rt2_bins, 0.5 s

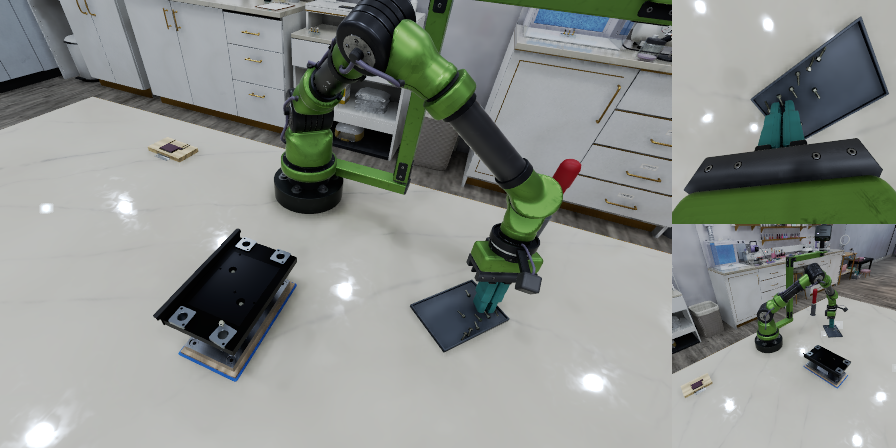R 173 436 17, 12 5 -99, 39 -92 0, 7. Camera 607 294 500, -70 -25 -67, -38 92 6

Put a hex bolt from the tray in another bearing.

0 126 124 144 127 127 126 255
